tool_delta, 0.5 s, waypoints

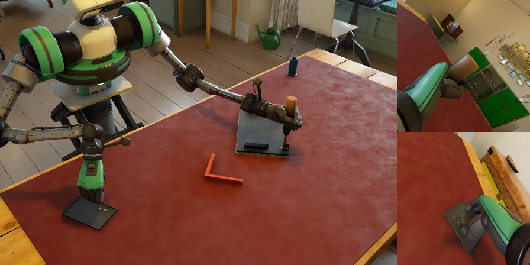R -310 920 928, 0 100 0, 3 0 -100, 0, tips 17 41 106, 19 50 108, 6 44 64, -10 43 58, -22 41 52. L 333 786 1160, 22 1 -98, -98 1 -22, 0, tips 15 -50 120, 24 -43 123, 5 -46 123, -9 -33 64, -21 -36 65. Base. Camera 1720, 0 58 82, 100 0 0

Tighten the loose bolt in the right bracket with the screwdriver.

R500500500t502514490i503487490m500500500r500500500l500500500 L496500500500500500500t493486492i496507496m500512492r500496496l500497494 B500500500
